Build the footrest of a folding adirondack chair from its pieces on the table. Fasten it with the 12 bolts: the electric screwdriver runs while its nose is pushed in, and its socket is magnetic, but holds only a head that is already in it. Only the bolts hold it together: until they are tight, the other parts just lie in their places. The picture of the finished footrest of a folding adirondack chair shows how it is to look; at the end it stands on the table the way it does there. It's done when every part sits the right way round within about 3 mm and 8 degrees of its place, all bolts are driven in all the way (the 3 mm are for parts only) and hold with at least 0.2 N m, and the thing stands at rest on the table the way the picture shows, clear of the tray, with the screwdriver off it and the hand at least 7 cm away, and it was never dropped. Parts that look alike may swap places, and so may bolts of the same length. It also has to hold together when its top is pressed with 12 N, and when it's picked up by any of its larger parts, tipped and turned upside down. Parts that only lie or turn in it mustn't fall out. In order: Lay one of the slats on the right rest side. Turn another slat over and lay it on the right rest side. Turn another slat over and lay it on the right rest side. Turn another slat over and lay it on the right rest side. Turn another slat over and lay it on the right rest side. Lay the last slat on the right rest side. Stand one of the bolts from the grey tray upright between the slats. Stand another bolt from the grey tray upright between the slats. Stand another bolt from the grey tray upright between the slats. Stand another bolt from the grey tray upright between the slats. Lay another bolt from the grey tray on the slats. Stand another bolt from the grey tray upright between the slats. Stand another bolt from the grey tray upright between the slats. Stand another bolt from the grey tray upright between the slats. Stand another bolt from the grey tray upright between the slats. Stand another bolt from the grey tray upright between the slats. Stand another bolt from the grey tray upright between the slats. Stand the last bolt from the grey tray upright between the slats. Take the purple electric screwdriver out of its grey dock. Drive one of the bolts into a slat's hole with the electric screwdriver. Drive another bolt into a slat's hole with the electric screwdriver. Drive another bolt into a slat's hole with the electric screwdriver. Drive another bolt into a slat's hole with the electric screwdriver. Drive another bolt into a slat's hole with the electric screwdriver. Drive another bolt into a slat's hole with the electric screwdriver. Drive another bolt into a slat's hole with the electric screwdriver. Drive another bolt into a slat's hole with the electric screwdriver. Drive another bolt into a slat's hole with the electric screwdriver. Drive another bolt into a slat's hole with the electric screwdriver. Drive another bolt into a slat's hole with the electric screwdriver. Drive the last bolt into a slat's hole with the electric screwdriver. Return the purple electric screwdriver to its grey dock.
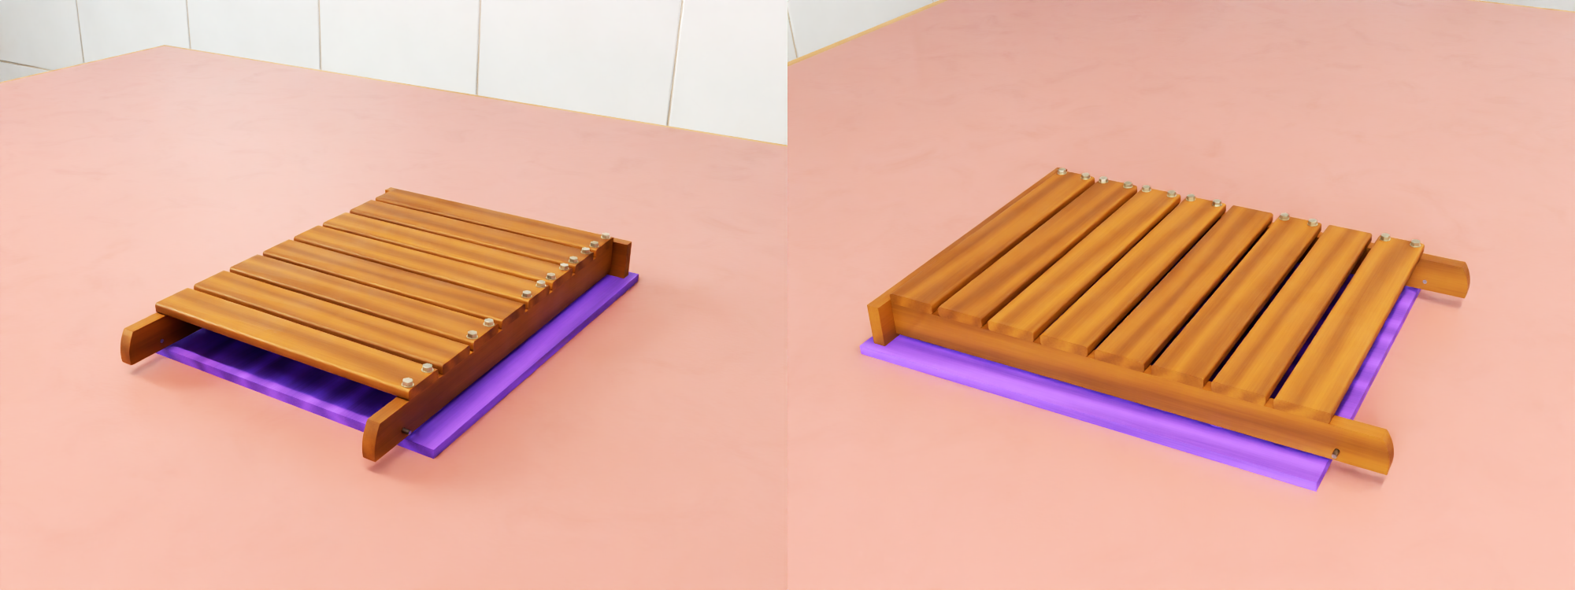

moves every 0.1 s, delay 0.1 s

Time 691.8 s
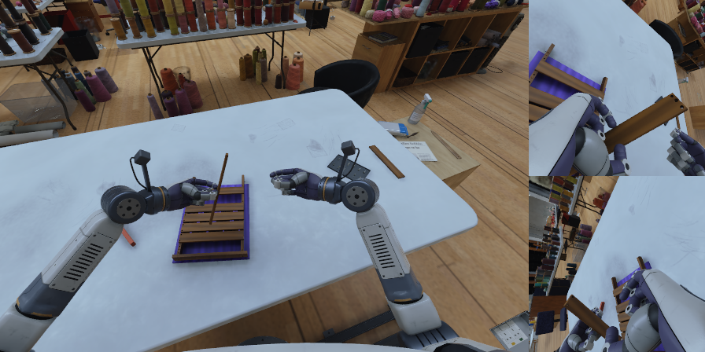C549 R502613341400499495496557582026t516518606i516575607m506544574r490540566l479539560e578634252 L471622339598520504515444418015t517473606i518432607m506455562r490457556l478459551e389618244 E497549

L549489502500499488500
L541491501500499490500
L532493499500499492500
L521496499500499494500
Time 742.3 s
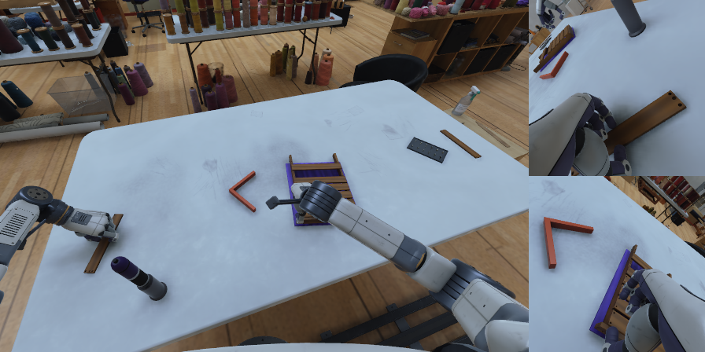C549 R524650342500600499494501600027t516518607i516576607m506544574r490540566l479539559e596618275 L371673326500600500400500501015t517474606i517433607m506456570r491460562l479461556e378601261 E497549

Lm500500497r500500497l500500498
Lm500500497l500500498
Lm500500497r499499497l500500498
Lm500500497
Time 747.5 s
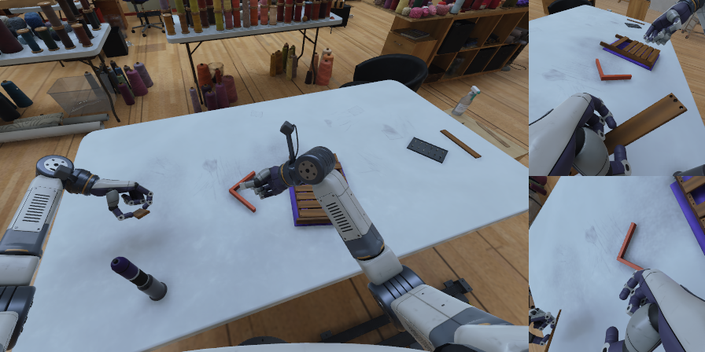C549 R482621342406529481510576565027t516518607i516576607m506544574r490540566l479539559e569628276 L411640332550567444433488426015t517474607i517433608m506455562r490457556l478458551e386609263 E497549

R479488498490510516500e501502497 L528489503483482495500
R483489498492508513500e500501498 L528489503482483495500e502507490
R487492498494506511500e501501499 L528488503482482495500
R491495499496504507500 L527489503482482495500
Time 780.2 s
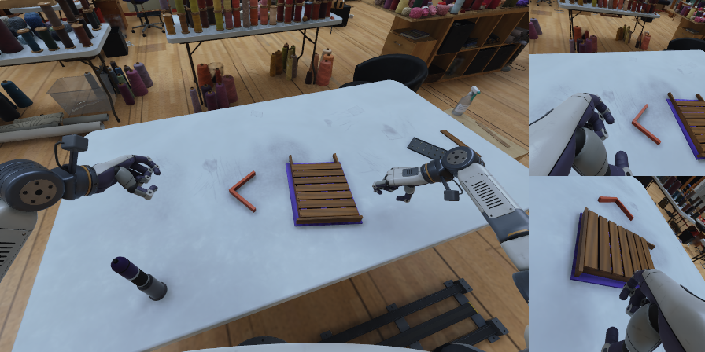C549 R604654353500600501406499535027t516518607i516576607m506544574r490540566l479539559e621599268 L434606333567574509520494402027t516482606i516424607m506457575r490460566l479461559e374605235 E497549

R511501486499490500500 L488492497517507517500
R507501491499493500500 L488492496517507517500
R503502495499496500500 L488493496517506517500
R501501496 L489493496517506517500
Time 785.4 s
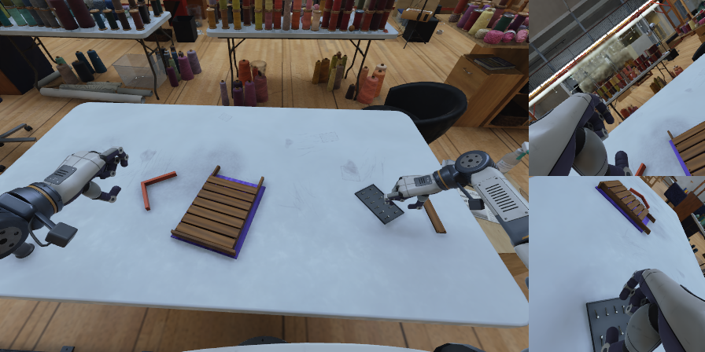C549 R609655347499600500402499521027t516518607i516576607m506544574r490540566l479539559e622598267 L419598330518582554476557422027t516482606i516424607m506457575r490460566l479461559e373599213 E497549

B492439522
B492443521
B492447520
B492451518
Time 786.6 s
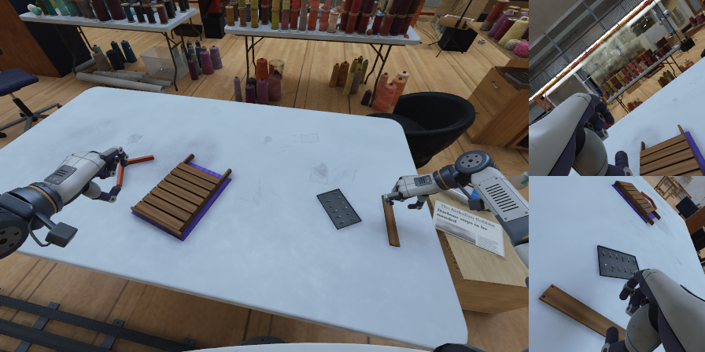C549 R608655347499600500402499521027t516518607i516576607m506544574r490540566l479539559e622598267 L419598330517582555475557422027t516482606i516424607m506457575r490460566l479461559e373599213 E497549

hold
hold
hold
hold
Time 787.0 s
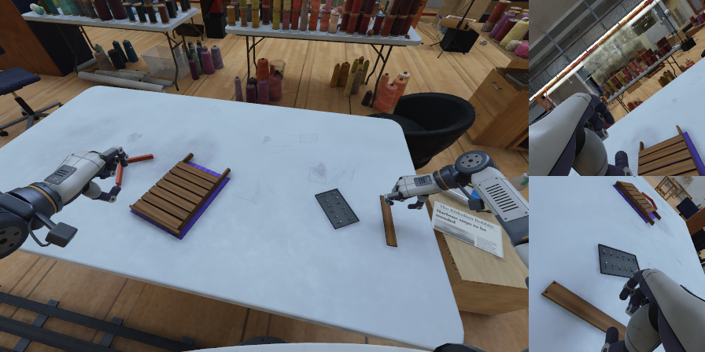C549 R608655347499600500402499521027t516518607i516576607m506544574r490540566l479539559e622598267 L419598330518582555476557422027t516482606i516424607m506457575r490460566l479461559e373599214 E497549

hold
hold
hold
hold
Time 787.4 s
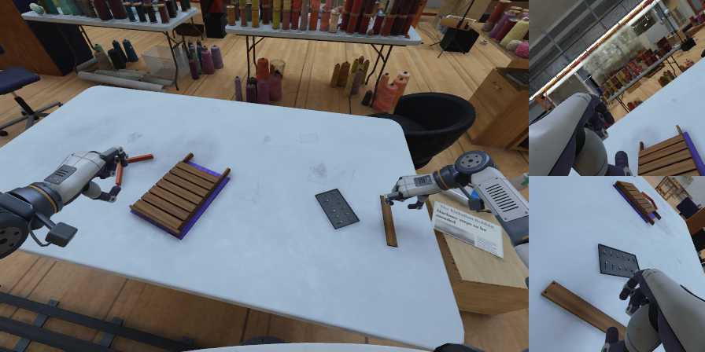C549 R608655347499600500402499521027t516518607i516576607m506544574r490540566l479539559e622598267 L419598330518582554476557422027t516482606i516424607m506457575r490460566l479461559e373599214 E497549

hold
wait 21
R499505499
R497513498
R494523496
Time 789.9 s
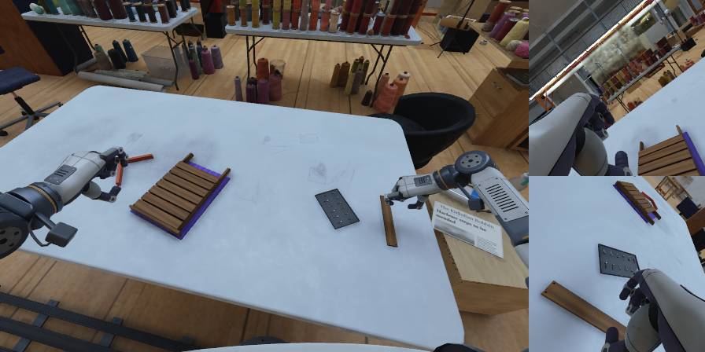C549 R608656347499600500402499521027t516518607i516576607m506544574r490540566l479539559e622598267 L419598330518582554476557422027t516482606i516424607m506457575r490460566l479461559e373599214 E497549

R493530494
R493531494
R495527497
R498521499500500499500
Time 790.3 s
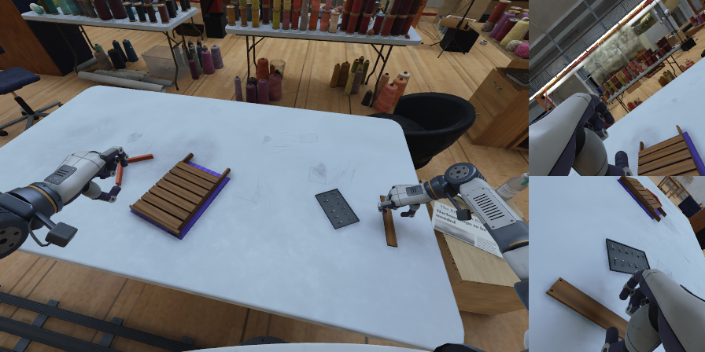C549 R606667345499600500402499521027t516518607i516576607m506544574r490540566l479539559e618603266 L419598330518582554476557422027t516482606i516424607m506457575r490460566l479461559e373599214 E497549

R500515500
R501509500
R501505500
R501503500
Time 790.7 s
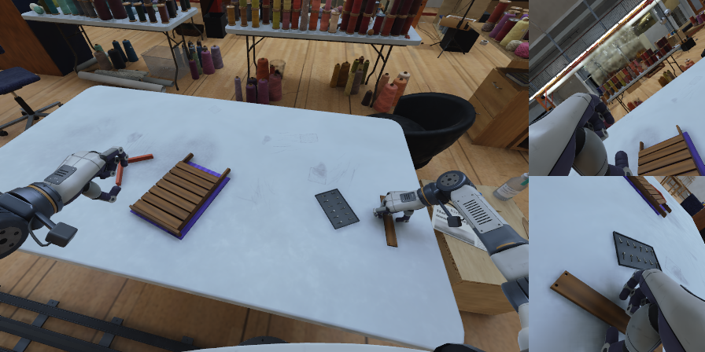C549 R606673345500600500402500521027t516518607i516576607m506544574r490540566l479539559e617604267 L419598330518582554476557422027t516482606i516424607m506457575r490460566l479461559e373599214 E497549

hold
hold
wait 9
R500501500
R500502500
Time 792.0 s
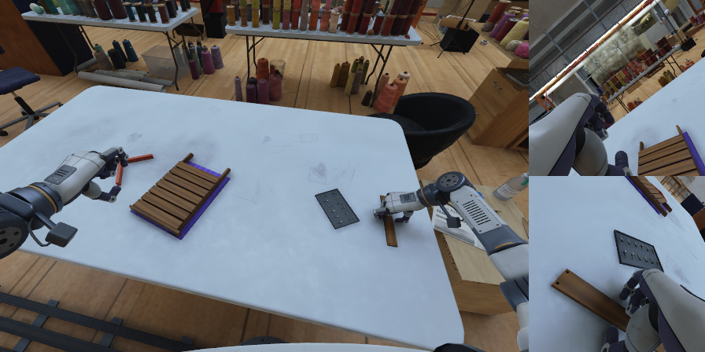C549 R606673345500600500402500521027t516518607i516576607m506544574r490540566l479539559e616605267 L419598330518582554476557422027t516482606i516424607m506457575r490460566l479461559e373599214 E497549

hold
R499502500
Rt501505500i501495501
hold
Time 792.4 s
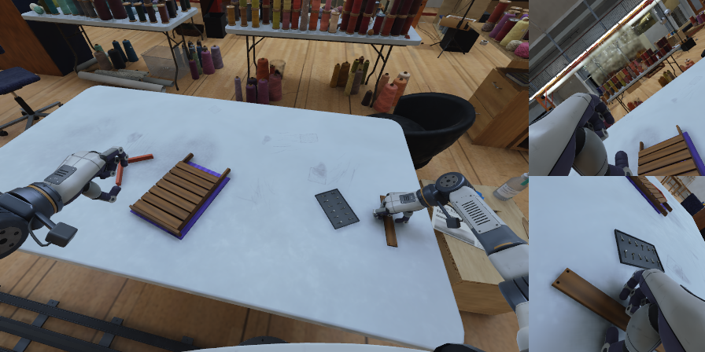C549 R606674345500600500402500521027t516518607i516575607m506544574r490540566l479539559e616605267 L419598330518582554476557422027t516482606i516424607m506457575r490460566l479461559e373599214 E497549

Rt500501500i500499500
Rt500502499i500498499m500500499r500500499
R501501500t500506498i500495498m500500497r500500497l500500498
Rt501509497i501491497
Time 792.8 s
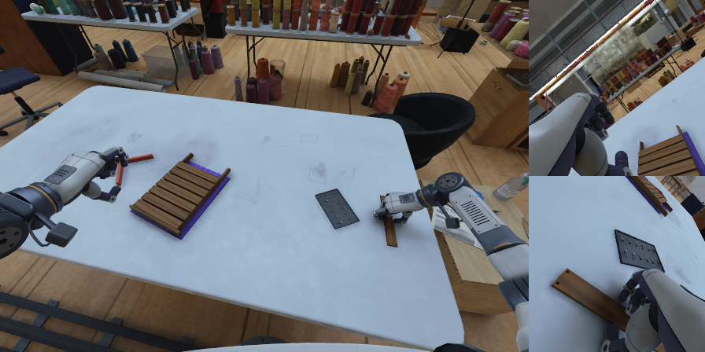C549 R606674345500600500402500521022t517521606i517572607m506544574r490540566l479539559e616605267 L419598330518582554476557422027t516482606i516424607m506457575r490460566l479461559e373599214 E497549

Rt501506499i501494499m500500497r500500497l501500497
Rt501507498i501494498m500500497r500500497
R500501500m500500497l501501497
R500502500t501509498i501492498m500500497r500500497
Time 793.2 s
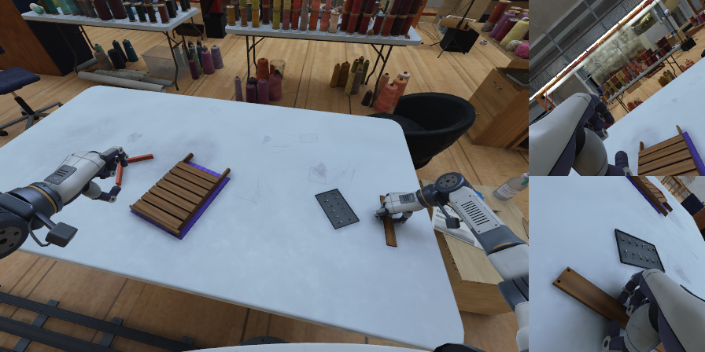C549 R606674345500600500402500521015t517526606i517568607m506544569r491540562l480539556e616605267 L419598330518582554476557422027t516482606i516424607m506457575r490460566l479461559e373599214 E497549

Rm500500497l500500498
Rm500500497r499500497l500500498
Ri501491497m500500497
Rr500501498l500501498
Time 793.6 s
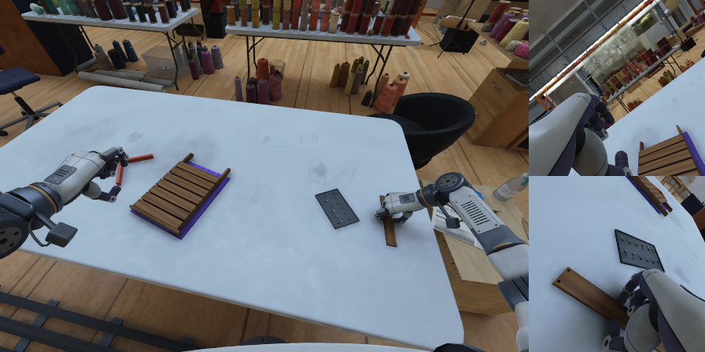C549 R606674345500600500402500521015t517526606i517568607m506544565r490540559l479539553e616605268 L419598330518582555476557422027t516482606i516424607m506457575r490460566l479461559e373599214 E497549

Rt501509497m500501498
Rr500501499l500501499
Rr499501499
Rl500501499
Rr500501499
Rr500501499e487514500
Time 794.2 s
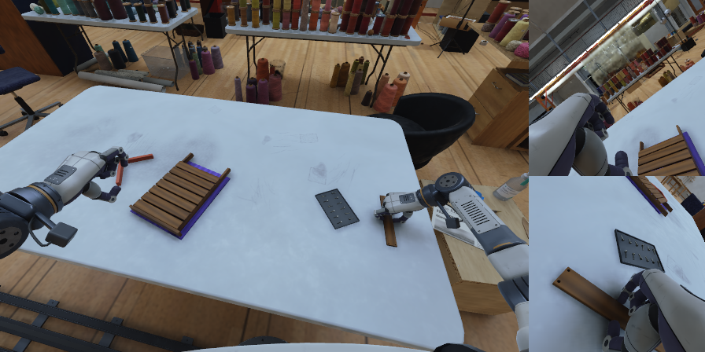C549 R606674345500600500402500521015t517526606i517568607m506545563r490542557l479541551e616605268 L419598330518582555476557422027t516482606i516424607m506457575r490460566l479461559e373599214 E497549

Rr500502499l500501500
Rt500509497
R500502500499500500500
hold
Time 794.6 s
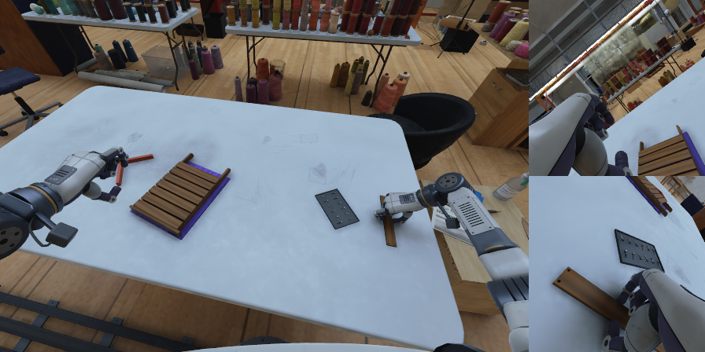C549 R606674345500600500402500521015t517526606i517567607m506545563r490543556l478542551e613608268 L419598330518582555476557422027t516482606i516424607m506457575r490460566l479461559e373599214 E497549

R500500500
R500493499
R499484499
R499473500
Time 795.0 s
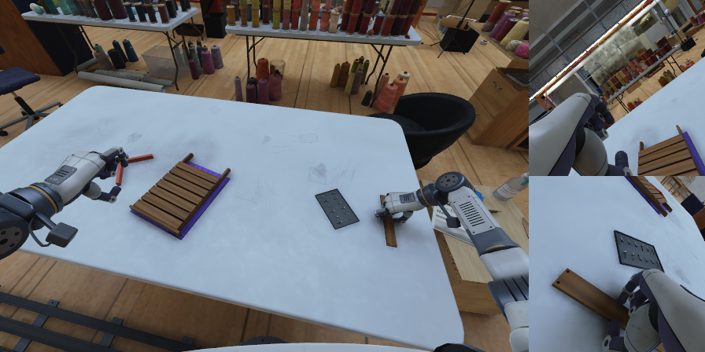C549 R605672345500600500402500521015t517526606i517567607m506545563r490543556l478542551e614608266 L419598330518582554476557422027t516482606i516424607m506457575r490460566l479461559e373599213 E497549

R498468501500502500500
R494471503500505500500
R489478506500509500500
R481488510500515501500
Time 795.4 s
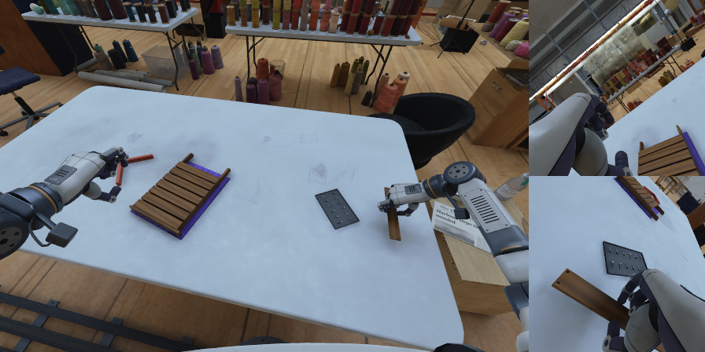C549 R603661346500600500404500527015t517526607i517567607m506545563r490543556l478542551e617606264 L419598330518582555476557422027t516482606i516424607m506457575r490460566l479461559e373599214 E497549

R475494513500521501500
R472498515500524500500
R471498516500525500500
R470499517500524500500
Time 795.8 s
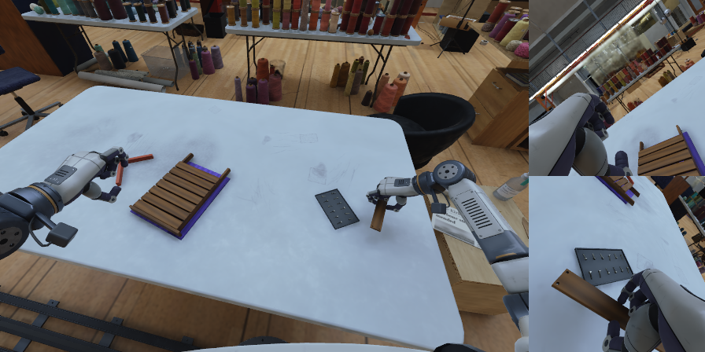C549 R595659351500600500414500551015t517526607i517567607m506545563r490543556l478542551e616608261 L419598330518582554476557422027t516482606i516424607m506457575r490460566l479461559e373599214 E497549

R470500517501524501500
R470500517501524500500
R470500516501525500500
R470500516500525500500
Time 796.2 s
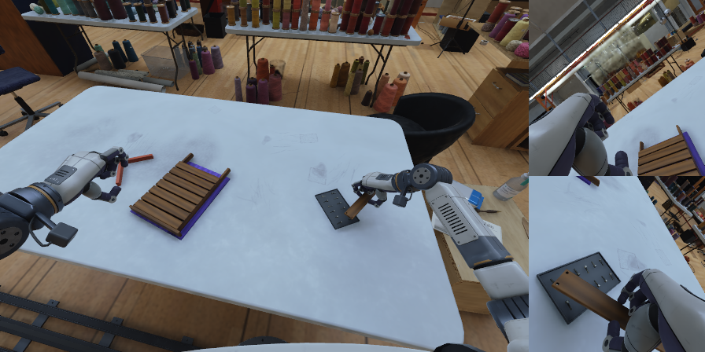C549 R583659358500600500435500576015t517526607i517567607m506545563r490543556l478542551e612613260 L419598330518582554476557422027t516482606i516424607m506457575r490460566l479461559e373599214 E497549

R470501517500525500500
R471501517500524500500
R470501517500524500500
R470500516501525500500
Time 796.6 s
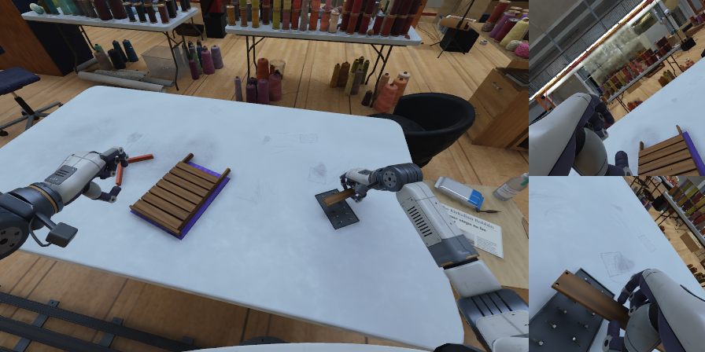C549 R571659364499600500464500593015t517526607i517567607m506545563r490543556l478542551e604619263 L419598330517582554476557422027t516482606i516424607m506457575r490460566l479461559e373599214 E497549

R470499515501525500500
R470498515500524500500
R470499517500524500500
R470500517500524500500
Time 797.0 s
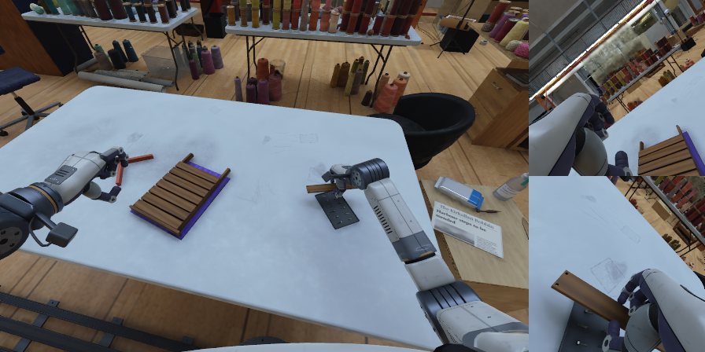C549 R559659370499600500497500600015t517526607i517567607m506545563r490543556l478542551e590625268 L419598330517582554476557422027t516482606i516424607m506457575r490460566l479461559e373599214 E497549

R471500516500524499500
R473500515500523499500
R475501513500521500500e469498520
R480501511500516500500e483494519
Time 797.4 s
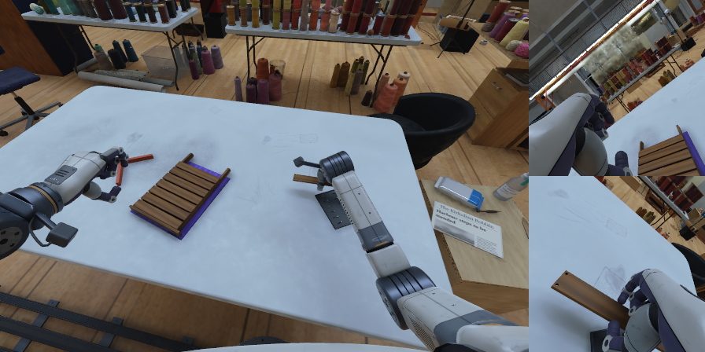C549 R547659377499600500532500595015t517526607i517567607m506545563r490543556l478542551e570627277 L419598330517582554476557422027t516482606i516424607m506457575r490460566l479461559e373599214 E497549

R485500509500512499500e493492517
R490500506500509499500e497492513
R493500503500506500500
R496500501500503500500e502496506
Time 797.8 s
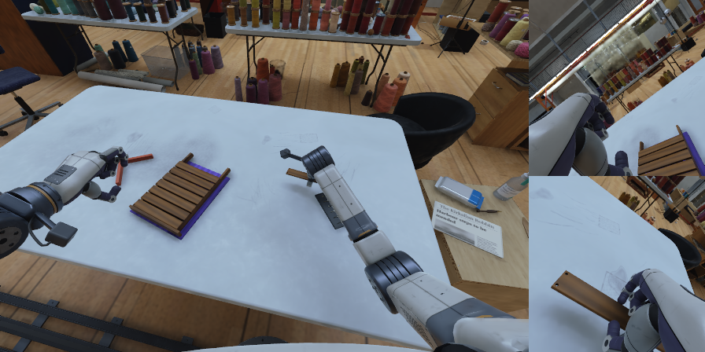C549 R542659380499600501544500590015t517526607i517567607m506545563r490543556l478542551e567625283 L419598330518582554475557422027t516482606i516424607m506457575r490460566l479461559e373599214 E497549

R497500501500501500500
R500500501500501500500
hold
hold
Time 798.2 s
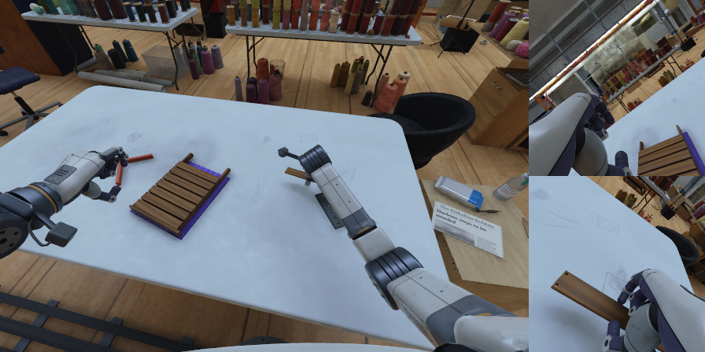C549 R542659380499600501546500589015t517526607i517567607m506545563r490543556l478542551e568624284 L419598330518582554476557422027t516482606i516424607m506457575r490460566l479461559e373599214 E497549

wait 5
B501501500
B502506500
B504515500
B506525500
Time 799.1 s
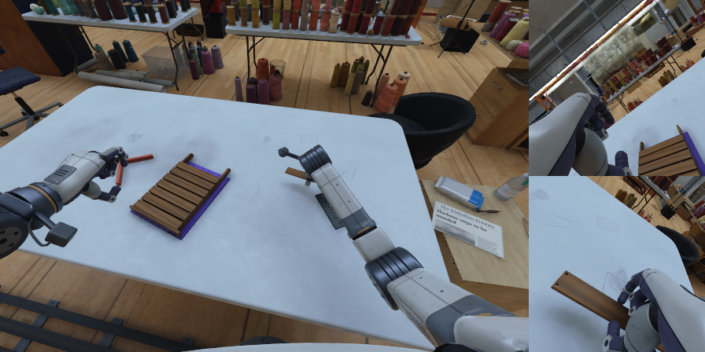C549 R541659380499600501546500589015t517526607i517567607m506545563r490543556l478542551e567624284 L419598330517582554475557422027t516482606i516424607m506457575r490460566l479461559e372599214 E497549

B509534500
B511542501
B513549501
B515555500
